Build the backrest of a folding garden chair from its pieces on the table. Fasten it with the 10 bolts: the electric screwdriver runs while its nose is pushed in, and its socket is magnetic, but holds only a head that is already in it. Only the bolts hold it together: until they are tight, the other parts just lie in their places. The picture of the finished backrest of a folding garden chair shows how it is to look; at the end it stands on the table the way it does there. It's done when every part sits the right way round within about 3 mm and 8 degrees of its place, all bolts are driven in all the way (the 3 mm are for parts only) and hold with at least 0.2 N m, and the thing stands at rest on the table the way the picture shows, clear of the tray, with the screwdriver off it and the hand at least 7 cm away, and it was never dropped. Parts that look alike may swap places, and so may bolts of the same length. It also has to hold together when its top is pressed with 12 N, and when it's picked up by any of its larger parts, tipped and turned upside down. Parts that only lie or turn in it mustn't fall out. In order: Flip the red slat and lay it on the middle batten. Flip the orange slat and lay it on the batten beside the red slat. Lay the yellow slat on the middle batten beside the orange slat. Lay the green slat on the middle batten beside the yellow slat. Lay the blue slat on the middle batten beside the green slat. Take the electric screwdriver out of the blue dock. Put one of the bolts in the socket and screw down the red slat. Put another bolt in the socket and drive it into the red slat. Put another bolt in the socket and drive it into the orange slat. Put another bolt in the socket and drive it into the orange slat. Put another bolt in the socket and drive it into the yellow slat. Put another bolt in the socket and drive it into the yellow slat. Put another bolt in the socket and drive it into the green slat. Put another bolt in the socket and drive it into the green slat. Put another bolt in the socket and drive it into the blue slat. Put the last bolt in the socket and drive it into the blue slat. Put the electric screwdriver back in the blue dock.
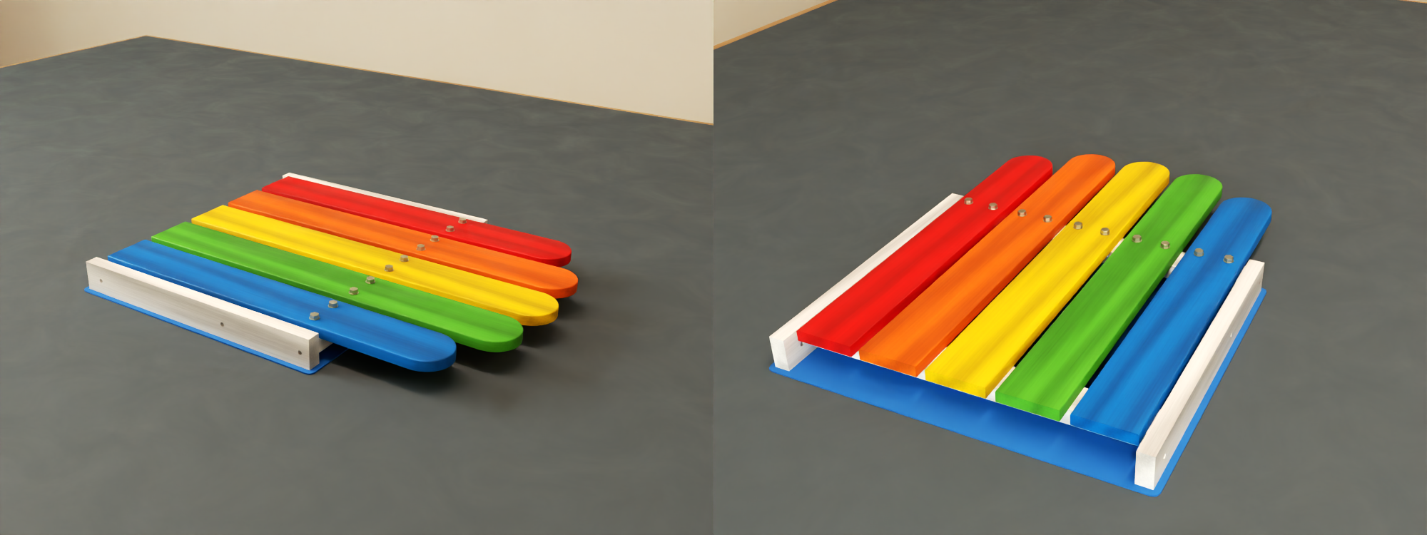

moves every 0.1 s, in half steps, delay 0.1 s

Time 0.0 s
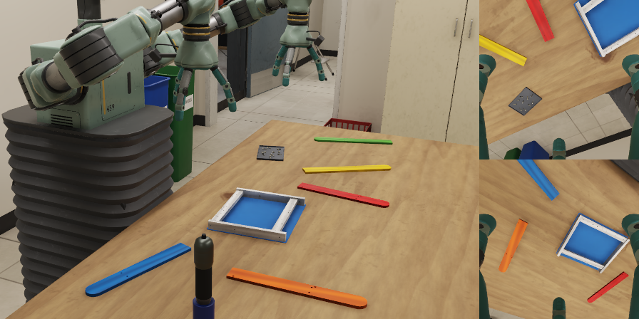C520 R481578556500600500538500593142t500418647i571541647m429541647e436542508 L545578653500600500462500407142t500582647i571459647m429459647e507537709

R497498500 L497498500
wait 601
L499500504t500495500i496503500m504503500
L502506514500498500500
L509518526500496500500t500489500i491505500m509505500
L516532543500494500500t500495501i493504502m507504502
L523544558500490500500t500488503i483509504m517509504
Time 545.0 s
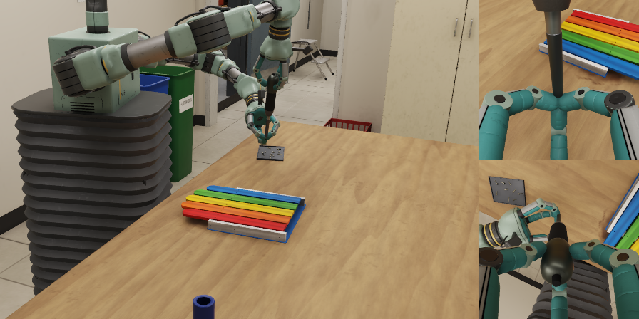C520 R530585659494596526455520413028t500476644i518511643m482511643e484540593 L527633671520550416419460457000t500507633i507495633m494496633e475588777

Ri484491491
Li490506492
hold
hold
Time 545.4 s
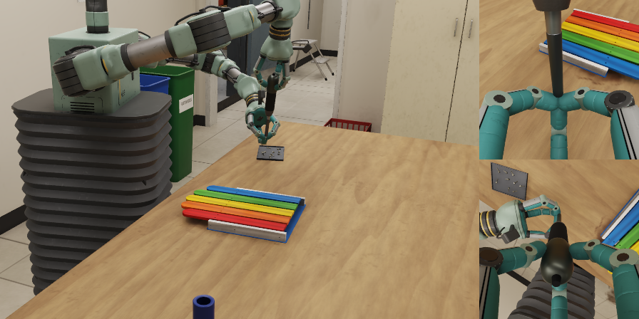C520 R530585659494596526463522410028t500476644i518511643m482511643e484540593 L527633671520550416419460457000t500507633i507495633m494496633e475588777

Re499488509
hold
hold
hold
hold
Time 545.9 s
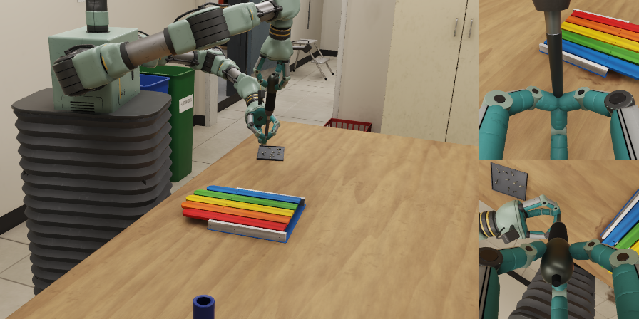C520 R530585659494596526463522410028t500476644i518511643m482511643e484538594 L527633671520550416419460457000t500507633i507495633m494496633e475588777

L497496498498500499500t500494496i492505494m507505495
L497496498494500498500t500495497i494504495m505504496
L497496498490500497500t500496497i495504496m504503496
L497496498485500497500t500497498i496503497m504503497
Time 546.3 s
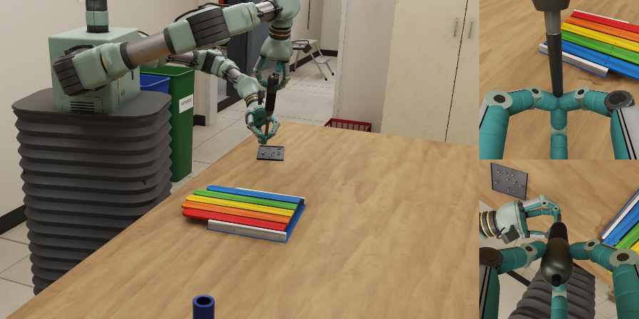C520 R530585659494596526463522410028t500476644i518510643m482511643e484538594 L527633671520548415419459458000t500507633i507495633m494496633e474590777

L496496495483500496500m503502498
L498498496481500496500i497503497
L498498496483500496500
L498498496488500496500t500498498m503502498
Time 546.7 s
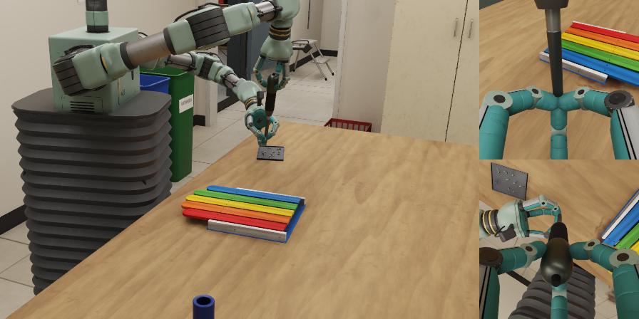C520 R530585659494596526463522410028t500476644i518510643m482511643e484538594 L527632671521540411418457462000t500507633i507495633m493496633e472595778

L497500498492500497500i497502498
L496506499
L496516502500500500500
L495526507503500502500
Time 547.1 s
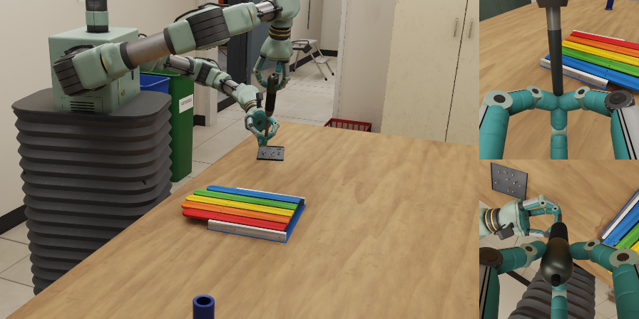C520 R530585659494596526463522410028t500476644i518510643m482511643e484538594 L527633670521534408417457465000t500507633i507496633m493496633e469601778

L496530509506500502500
L494528508506500502500
Rt499513494 L494518505i498502498
Rt499513494 L496508502
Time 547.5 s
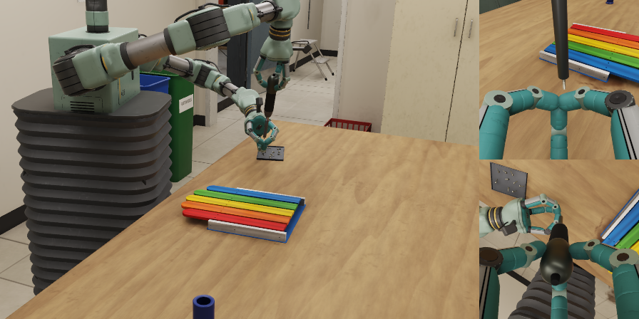C520 R530585659494596526463522410028t500476644i518510643m482511643e484538594 L527638672521536409418457464000t500507633i507496633m493496633e469602778

Rt499513494
Rt499513494 L498498499
Rt499513494
Rt499513494 Lt500498499m502501499
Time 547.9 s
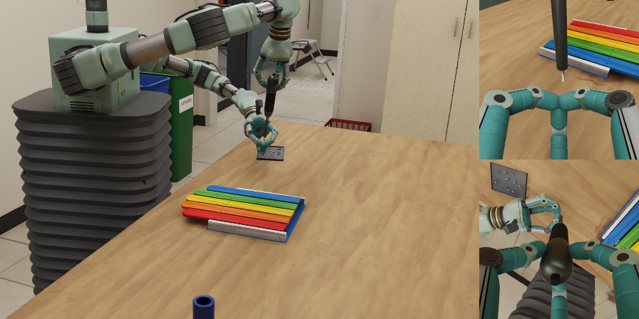C520 R530585659494596526463522410028t500476644i518510643m482511643e484538594 L527640672521537409418457463000t500507633i507496633m493496633e469603778

Rt499513494
Rt499513494
Rt499513494
Rt499513494
Rt499513494
Rt499513494
Rt499513494
Rt499513494
Rt499513494
Rt499513494
Rt499513494
Rt499513494
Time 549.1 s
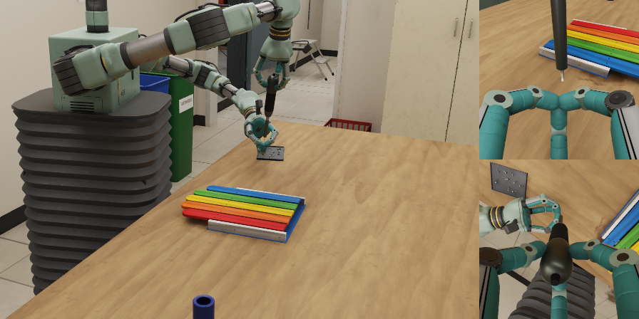C520 R530585659494596526463522410028t500476644i518510643m482511643e484538594 L527640672521537409418457463000t500507633i507496633m493496633e469603778

Rt499513494
Rt499513494
Rt499513494
Rt499513494
Rt499513494m518488489
Rt499513494
Rt499513494
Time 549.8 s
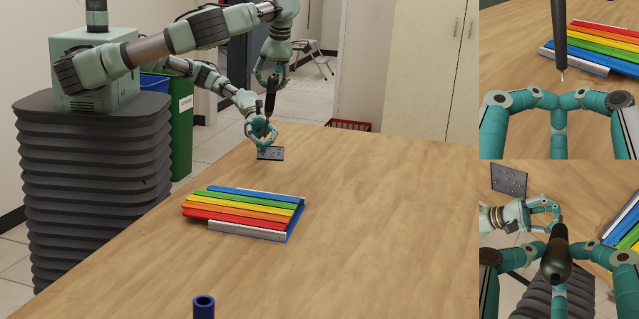C520 R530585659494596526463522410028t500475644i518510643m482511643e484538594 L527640672521537409418457463000t500507633i507496633m493496633e469603778

Rt499513494
Rt499513494
Rt499513494
Rt499513494
Rt499513494
Rt499513494m518489489
Rt499513494
Rt499513494
Rt499513494
Rt499513494
Rt499513494
Rt499513494
Rt499513494
Rt499513494
Rt499513494 Lt500497498i496502498m503502498
Rt499513494 L495496507t500493495i491505493m508505493
Rt499513494 L494492513t500491493i488507490m511507490
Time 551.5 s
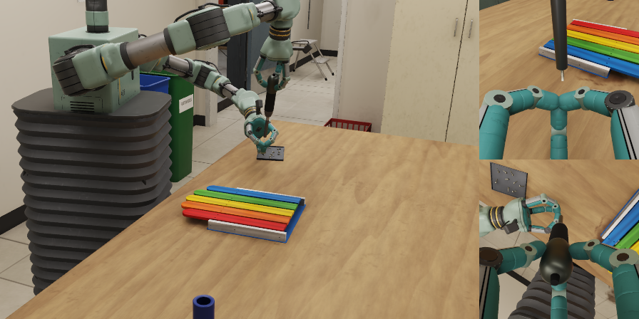C520 R530585659494596526463522410028t500475644i518510643m482511643e484538594 L527640672521537409418457463000t500507633i507496633m493496633e468603778

R491496489t499513494 L488490516502500504500t500493495i491505492m508505493
R484494474t499513494 L483486510502500511500t500499498i497502497m502502498
R475494453498502499500t499513494 L477482494501498523500t500508500i506496500m494497500
R464492433t499513494 L473476473502498536500t500504501i503498501m497499501
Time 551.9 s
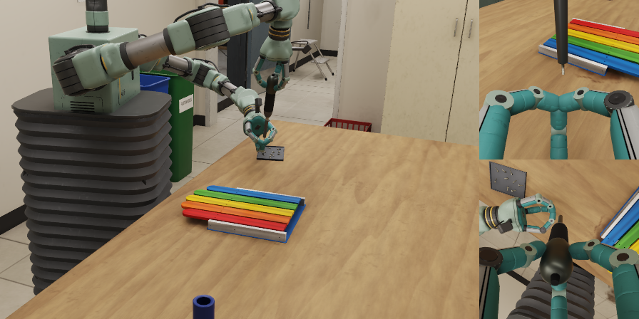C520 R529585656494596526463522410028t500475644i518510643m482511643e483538589 L525638675519538410420453463000t500507632i507497632m494496632e468600780

R454494413497504500500t499513494 L469474444502498548500t500510501i509495501m491495501
R445494397497504500500t499513494 L469472416504496560500t500503500i503498501m496498501e570456449
R441496389497504500500t499513494 L467472395507494569500t500510500i509495500m491495500
R440498384496504499500t499513494 L465472387511494571500t500502500i502498500m498498500
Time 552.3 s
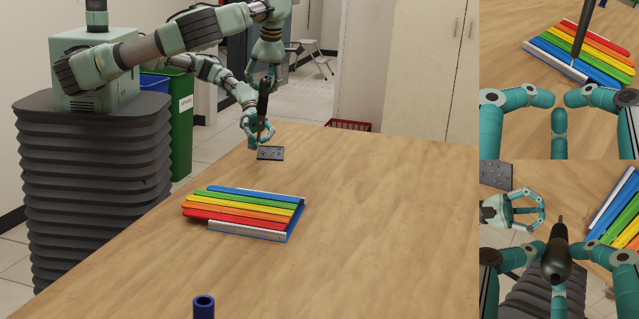C520 R521585641495597524461520410028t500475644i518510643m482511643e477537571 L520635665508544411438432461014t500515633i513493633m487493632e478592773

R441502387t499513494 L464476386514492574500t500510500i509495500m492495500
R440508388496504499500t499513494 L464482386517490573500t500502500i502499500m498499500
R441514389 L465488384519488573500t500509500i509495500m491495500e572462385
R441516387496504499500 L463496383521488571500t500501500i502499500m498499500
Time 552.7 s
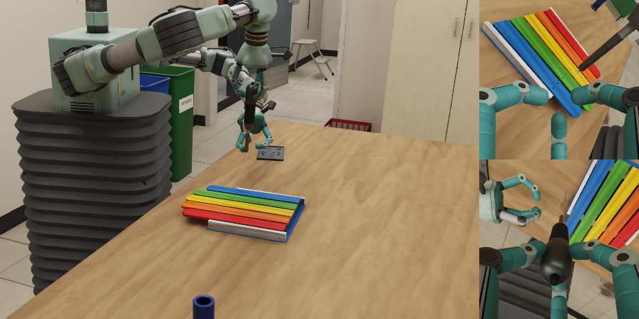C520 R511586621496597522459519411028t500475644i518510643m482511643e466538552 L513631645491551415476416452029t500523633i519489633m481489632e492585755

R444520386 L461504382525488569500t500509501i508495501m491495501
R445526387496504499500 L461508382527488569500t500507501i506496501
R444532392496504499500 L463512383530486565500
R445538395494504501500 L462518387532484565500
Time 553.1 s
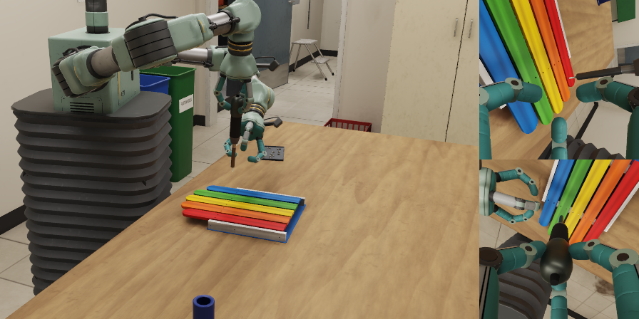C520 R501591600498598520457517411028t500475644i518510643m482511643e452543537 L506633623473556422516422439046t500531634i527484634m473485633e501582731

R445538405 L463522393531484559500
R451538416497502500500 L464522398531486554500
R460538432496502499500 L465522408526490543500e494510373
R471540448 L468518418521492532500
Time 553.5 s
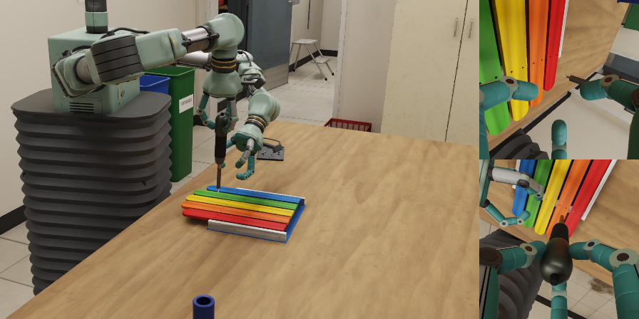C520 R492599583498598518456515412028t500475644i518510643m482511643e438549526 L500637604459558430546447429050t500533634i528483634m472484633e502583707

R480536466497502500500 L470516435513494519500
R488528482 L474512450507496510500
R493518495 L478510469
R497512500 L482506480
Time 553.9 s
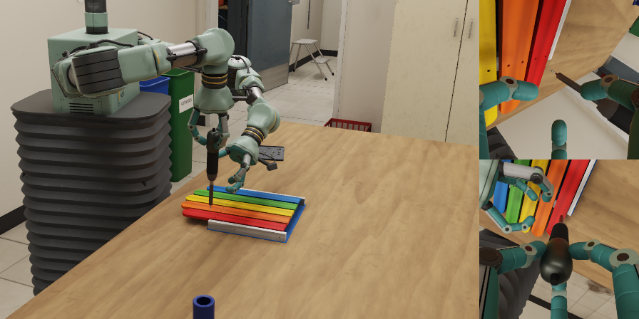C520 R489606576498599517455514412028t500475644i518510643m482511643e435553524 L495640592453559434554460426050t500533634i528483634m472484633e500584695

Ri485491492 L489502492
R499500502
Rt499514494
Rt499514494
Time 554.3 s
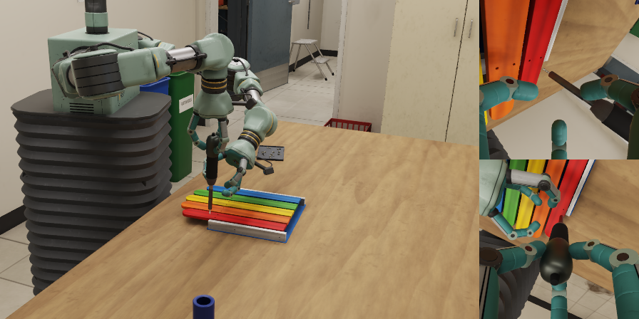C520 R489607576498599517455514412028t500475644i518510643m482511643e435553524 L493641590453559434554460426050t500533634i528483634m472484633e500585693

Rt499514494
Rt499514494
Rt499514494m517489490
Rt499514494
Rt499514494
Rt499514494
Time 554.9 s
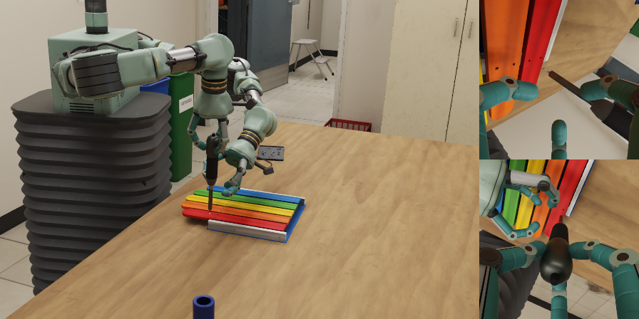C520 R489607576498599517455514412028t500475644i518510643m482511643e435553524 L493641590454559434554460426050t500533634i528483634m472484633e500585693

Rt499514494
Rt499514494
Rt499514494
Rt499514494
Rt499514494
Rt499514494
Rt499514494
Rt499514494
Rt499514494
Rt499514494
Rt499514494
Rt499514494
Rt499514494
Rt499514494
Rt499514494
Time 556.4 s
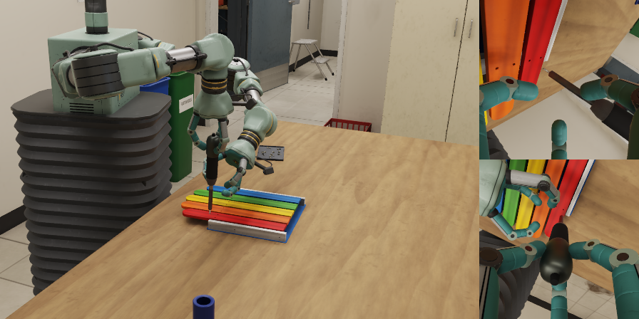C520 R489607576498599517455514412028t500475644i518510643m482511643e435553524 L493641590454559434554460426050t500533634i528483634m472484633e500585694

Rt499514494
Rt499514494i485492492
Rt499514494
Rt499514494
Rt499514494
Rt499514494
Rt499514494
Rt499514494
Rt499514494
Rt499514494
Rt499514494
Rt499514494
Rt499514494
Rt499514494
Rt499514494
Rt499514494
Rt499514494
Rt499514494
Rt499514494
Rt499514494
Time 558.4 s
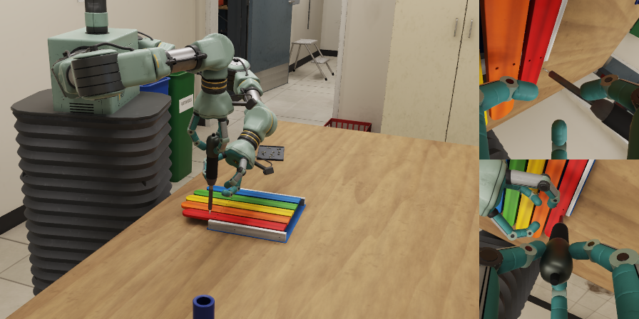C520 R489607576498599517455514412028t500475644i518510643m482511643e435553524 L493641590454559434554460426050t500533634i528483634m472484633e500585694

Rt499514494
Rt499514494m517488490
Rt499514494
Rt499514494
Rt499514494m517489490
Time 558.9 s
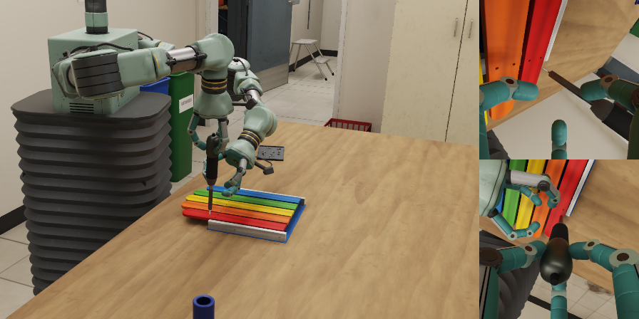C520 R489607576498599517455514412028t500475644i518510643m482510643e435553524 L493641590454559434554460426050t500533634i528483634m472484633e500585694

Rt499514494
Rt499514494
Rt499514494
Rt499514494
Rt499514494
Rt499514494
Rt499514494
Rt499514494
Rt499514494
Rt499514494
Rt499514494
Rt499514494
Rt499514494
Rt499514494
Rt499514494
Rt499514494
Rt499514494
Rt499514494
Rt499514494
Rt499514494
Rt499514493
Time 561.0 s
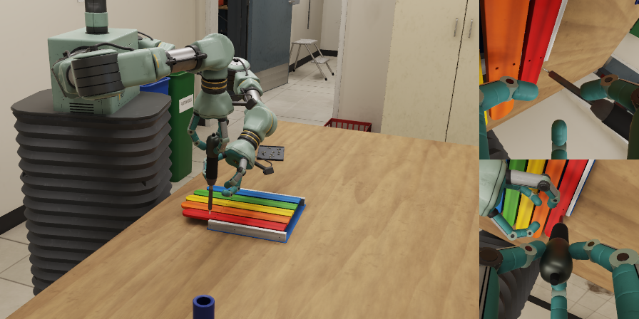C520 R489607576498599517455514412028t500475644i518510643m482510643e435553524 L493641590454559434554460426050t500533634i528483634m472484633e500585694

Rt499514493
Rt499514494i485491492
Rt499514494
Rt499514494
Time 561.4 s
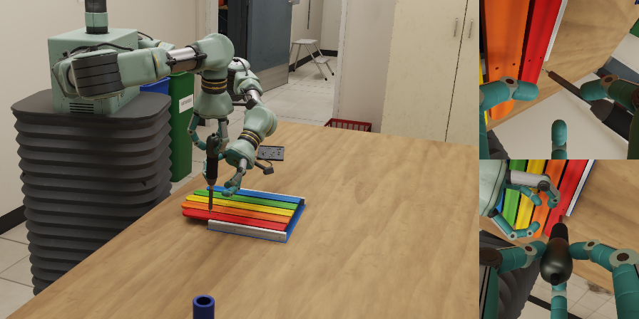C520 R489607576498599517455514412028t500475644i518510643m482510643e435553524 L493641590454559434554460426050t500533634i528483634m472484633e500585694

Rt499514494
Rt499514494
Rt499514494
Rt499514493
Rt499515493
Rt499515493
